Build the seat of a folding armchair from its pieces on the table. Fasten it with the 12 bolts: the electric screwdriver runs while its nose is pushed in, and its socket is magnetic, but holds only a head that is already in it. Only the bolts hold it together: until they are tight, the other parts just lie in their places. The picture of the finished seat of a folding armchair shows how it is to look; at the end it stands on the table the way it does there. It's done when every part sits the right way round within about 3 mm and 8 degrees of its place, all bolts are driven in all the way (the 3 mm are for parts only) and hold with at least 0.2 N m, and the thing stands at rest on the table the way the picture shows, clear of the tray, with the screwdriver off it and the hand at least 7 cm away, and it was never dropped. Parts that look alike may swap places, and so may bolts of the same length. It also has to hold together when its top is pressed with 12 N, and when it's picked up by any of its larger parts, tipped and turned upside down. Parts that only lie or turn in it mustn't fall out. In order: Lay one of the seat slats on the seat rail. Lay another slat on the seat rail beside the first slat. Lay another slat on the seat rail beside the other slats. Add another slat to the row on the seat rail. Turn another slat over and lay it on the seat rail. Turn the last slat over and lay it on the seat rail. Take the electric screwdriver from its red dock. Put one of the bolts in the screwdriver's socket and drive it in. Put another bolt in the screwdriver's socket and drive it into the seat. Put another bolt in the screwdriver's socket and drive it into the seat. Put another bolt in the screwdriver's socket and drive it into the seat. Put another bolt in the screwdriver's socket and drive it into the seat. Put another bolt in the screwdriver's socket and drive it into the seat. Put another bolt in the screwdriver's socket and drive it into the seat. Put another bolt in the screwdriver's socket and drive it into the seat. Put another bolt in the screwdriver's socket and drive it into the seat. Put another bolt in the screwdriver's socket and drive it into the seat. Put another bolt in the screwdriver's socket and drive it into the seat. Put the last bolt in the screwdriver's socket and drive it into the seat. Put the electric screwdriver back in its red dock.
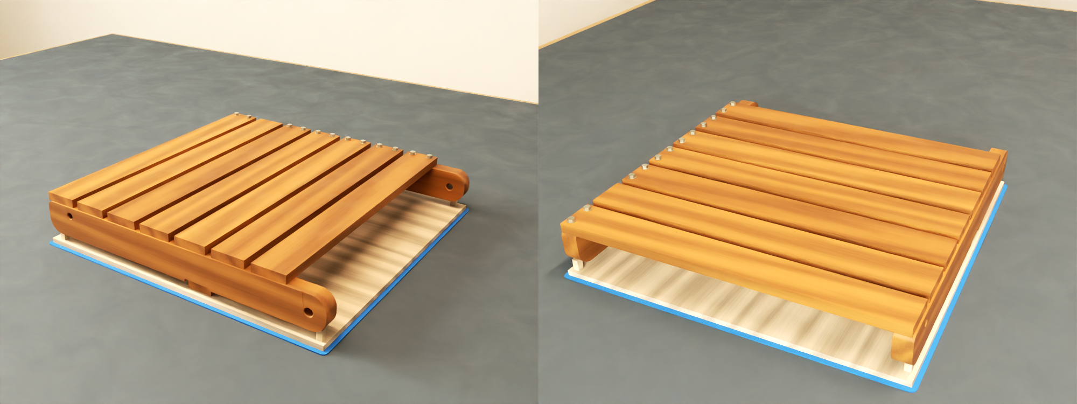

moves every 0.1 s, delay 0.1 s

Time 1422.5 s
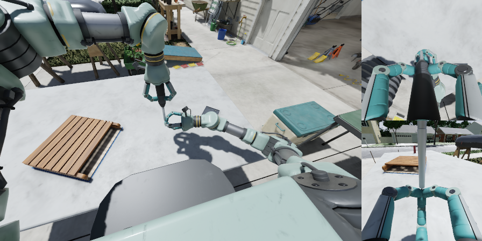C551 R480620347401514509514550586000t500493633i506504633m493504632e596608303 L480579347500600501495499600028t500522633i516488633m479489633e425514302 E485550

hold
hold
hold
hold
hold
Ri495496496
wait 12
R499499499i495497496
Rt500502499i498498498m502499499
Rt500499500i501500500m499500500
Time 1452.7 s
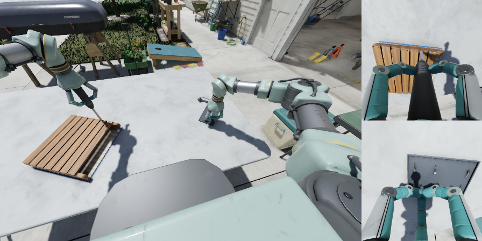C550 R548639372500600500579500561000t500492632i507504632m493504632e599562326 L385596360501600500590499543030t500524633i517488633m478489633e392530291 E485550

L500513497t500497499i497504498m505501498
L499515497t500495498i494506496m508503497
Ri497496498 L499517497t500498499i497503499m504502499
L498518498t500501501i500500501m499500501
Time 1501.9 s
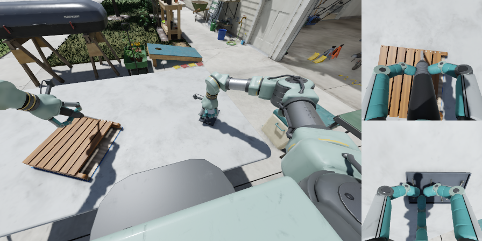C550 R541639376500600501584499554010t500487632i511506633m489506633e592561330 L379598341505587548590475536028t500522632i516489632m479489632e360535246 E485550

L504491520485500502500m517512488
L504492522483500502500
L504493524482500502500
L503494525482500502500
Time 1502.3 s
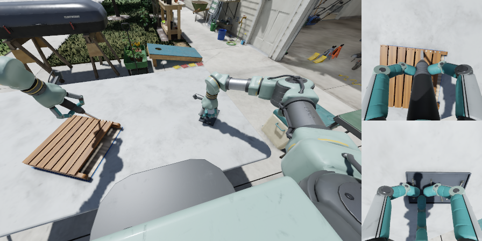C550 R541639376500600501584499554010t500487632i511506633m489506633e591562330 L379595349503595531590484540028t500522632i516489632m479489632e368529261 E485550

L503495525483500502500i483513486
L503496522485500502500
L503495518488500501500
L503495510493499501500
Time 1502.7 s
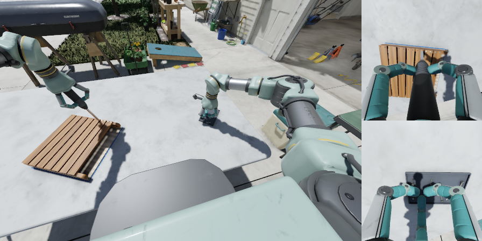C551 R541639376500600500584499554010t500487632i511506633m489506633e591561330 L380594357502600508591495542028t500522632i516489632m479489632e384528282 E485550

hold
hold
hold
Lt500484489i484513487m517511488
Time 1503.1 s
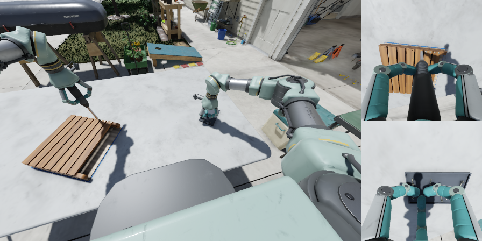C551 R541639376500600501584500554010t500487632i511506633m489506633e592561329 L381594360501600502590498543028t500522633i516489632m479489632e391529289 E485550

hold
hold
hold
hold
Li484512487
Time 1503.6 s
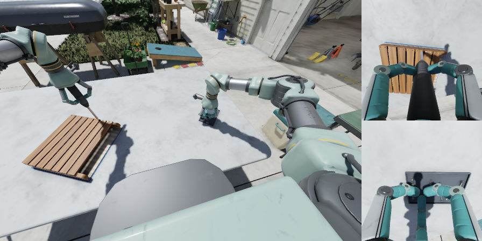C551 R541639376500600500584500554010t500487632i511506633m489506633e592561330 L381594360501600502590498543028t500522633i516489632m479489632e391529289 E485550

L501499498499500500500
L501500498
L502502497498500500500
L501502497498500500500
L500502497
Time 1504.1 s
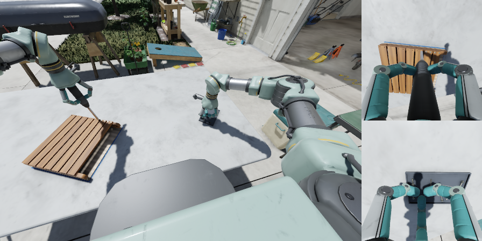C551 R541639376500600500584500554010t500487632i511506633m489506633e592561330 L381594360501600501590499543028t500522633i516489632m479489632e392530290 E485550

L500501498
L501498497i483513487m517512488
hold
Li483513486
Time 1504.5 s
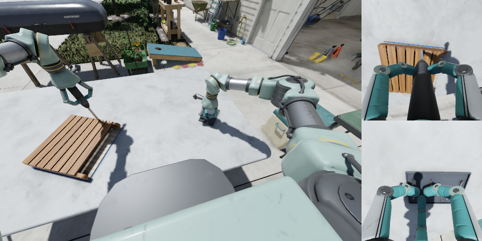C551 R541639376500600501584500554010t500487632i511506633m489506633e591561330 L380595361501600499590499543028t500522632i516489632m479489632e393531291 E485550

hold
hold
hold
Lm518512487
hold
hold
hold
hold
hold
hold
hold
hold
Li483512486
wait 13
L500499497t500485490i484511488m516511489
L500501497t500493496i492505496m508505496
L500504497t500501500i499500500m501500500
L501507497t500501500
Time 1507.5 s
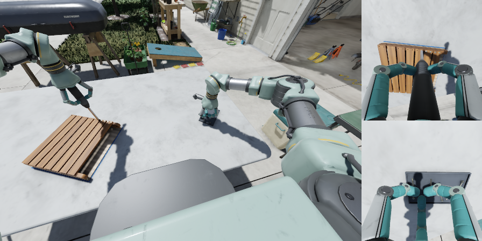C551 R541639376500600500584500554010t500487632i511506633m489506633e591561330 L380595361501600500590499543028t500522632i516489632m478489632e393531291 E485550

L500509498t500499500m501500500
L500510498i499501500
L500511498i499502499m502500499
L501513497t500496499i496504498m506502498
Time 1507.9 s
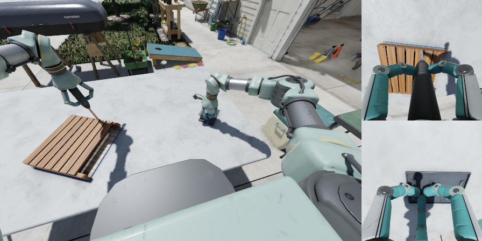C550 R540639376500600501584500554010t500487632i511506633m489506633e591561330 L380596361501600500590499543030t500523633i516489632m477489633e392532292 E485550

L500516497t500495498i495505497m507503497
L499517497t500498499i498502499m503502499
L499519497t500501500i500500501m499500500
L499520498m499500501
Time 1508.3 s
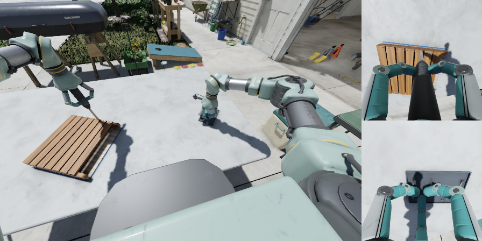C550 R540639376500600501584500554010t500487632i511506633m489506633e590562331 L380597362501600500590499543029t500522632i516489632m478488632e392533293 E485550

Li501501500m501500500
L499521497t500492497i491507494m511505495
Lt500486492i483512487m519510488
Lt500483489i479514482m523513483
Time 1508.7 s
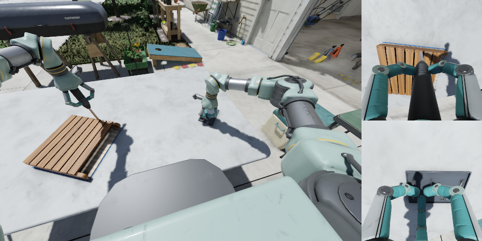C550 R540639377500600501584500554010t500487632i511506633m489506633e590562331 L380597362501600501590499543029t500522632i517489632m478488632e392533293 E485550

hold
L498521497
hold
L498521497
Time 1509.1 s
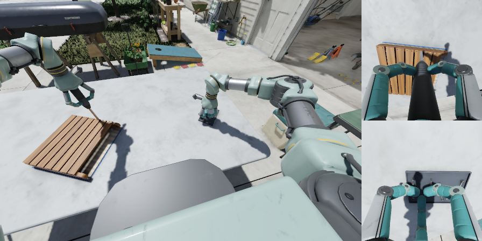C550 R540639377500600501584500554010t500487632i511506633m489506633e590562331 L380597362501600501590499543028t500522632i516489632m478488632e392533293 E485550

hold
L498521497
hold
hold
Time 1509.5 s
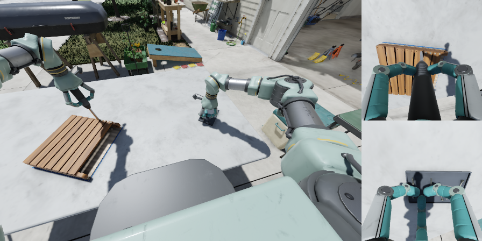C550 R540639377500600501584500554010t500487632i511506633m489506633e590562331 L380597362501600501590499543028t500522632i516489632m478488632e392534293 E485550

L498521497
hold
hold
L498521497
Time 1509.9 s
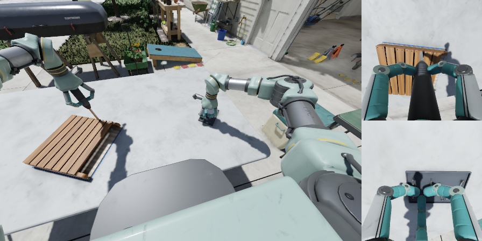C550 R540639377500600501584500554010t500487632i511506633m489506633e590562331 L380598362501600501590499543028t500522632i516489632m478488632e392534293 E485550

hold
hold
L498522497
hold
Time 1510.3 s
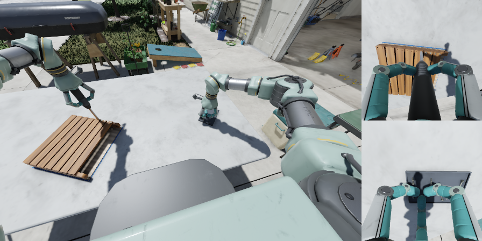C550 R540639377500600501584500554010t500487632i511506633m489506633e590562331 L380598362501600501590499543028t500522632i516489632m478488632e392534293 E485550

L498521497
hold
hold
L498521496
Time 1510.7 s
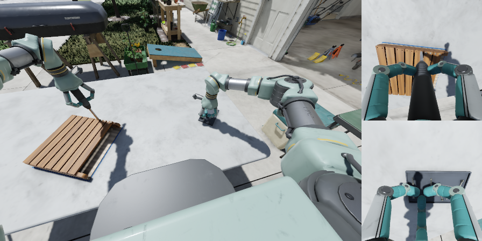C550 R540639377500600501584500554010t500487632i511506633m489506633e590562331 L380598362501600501590499543028t500522632i516489632m478488632e392534294 E485550

hold
L498521497
L498521497
hold
